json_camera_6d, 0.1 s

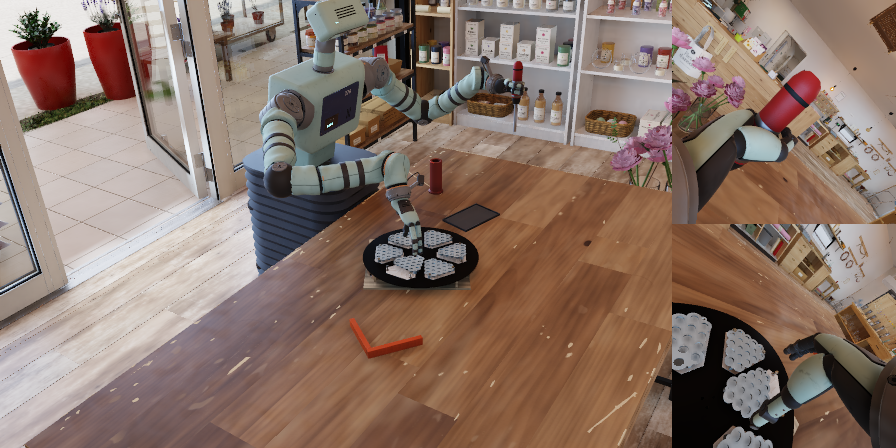R 195 47 1772, 8 88 46, 24 43 -87, 81, tips 12 -10 103, 18 89 104, 3 90 105. L 559 -408 2131, -12 47 -87, -99 -8 10, 0, tips 29 -54 86, 17 -33 55, 4 -33 53. Base. Camera 1007, -7 -87 -48
{"right": {"position": [0.195, 0.047, 1.772], "rotation": [0.967, -0.180, 0.178, 0.240, 0.433, -0.869], "gripper": 0.081, "thumb": [0.012, -0.010, 0.103], "index": [0.018, 0.089, 0.104], "middle": [0.003, 0.090, 0.105]}, "left": {"position": [0.559, -0.408, 2.131], "rotation": [0.024, -0.879, -0.477, -0.992, -0.079, 0.096], "gripper": 0.000, "thumb": [0.029, -0.054, 0.086], "index": [0.017, -0.033, 0.055], "middle": [0.004, -0.033, 0.053]}, "base": [0.000, 0.000, 0.000]}

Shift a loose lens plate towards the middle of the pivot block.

{"right": {"position": [0.195, 0.047, 1.772], "rotation": [0.967, -0.180, 0.178, 0.241, 0.433, -0.869], "gripper": 0.081, "thumb": [0.012, -0.011, 0.103], "index": [0.018, 0.089, 0.104], "middle": [0.003, 0.090, 0.105]}, "left": {"position": [0.559, -0.409, 2.131], "rotation": [0.022, -0.876, -0.482, -0.992, -0.078, 0.096], "gripper": 0.000, "thumb": [0.028, -0.054, 0.085], "index": [0.017, -0.041, 0.050], "middle": [0.005, -0.041, 0.048]}, "base": [0.000, 0.000, 0.000]}
